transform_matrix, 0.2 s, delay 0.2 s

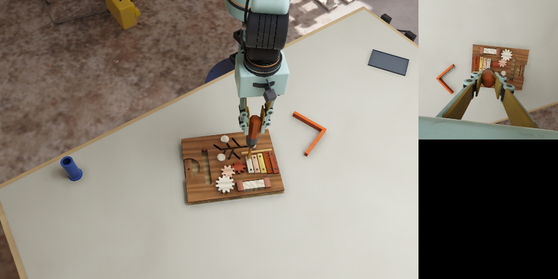R 633 -500 225, 4 -2 -100, -46 -89 0, 33. Base. Camera 1098 -937 1103, -47 29 -83, 54 84 -1
matrix: 0.886 -0.462 0.041 0.633 -0.461 -0.887 -0.023 -0.500 0.047 0.002 -0.999 0.225; gripper: 0.033
base: 0.000 0.000 0.000

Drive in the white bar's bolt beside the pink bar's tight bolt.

matrix: 0.886 -0.462 0.041 0.632 -0.461 -0.887 -0.024 -0.499 0.047 0.002 -0.999 0.220; gripper: 0.000
